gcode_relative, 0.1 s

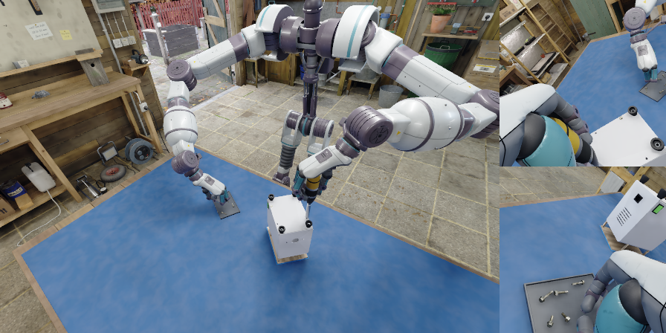R 617 -115 29, 1 -4 -100, -25 97 -4, 0, tips 24 45 133, 27 73 135, 9 55 93. L 585 308 314, 1 0 -100, -76 65 -1, 27, tips 22 -32 153, 33 -78 154, 9 -81 154. Base. Camera 1087 481 843, -60 -49 -64, -60 80 -5

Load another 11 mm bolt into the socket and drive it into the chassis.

T1 G91 G1 X0.0 Y0.0 Z0.0 A0.0 B0.0 C0.0 S0.6
T2 G91 G1 X0.0 Y0.0 Z0.0 A0.0 B0.0 C0.0 S11.4
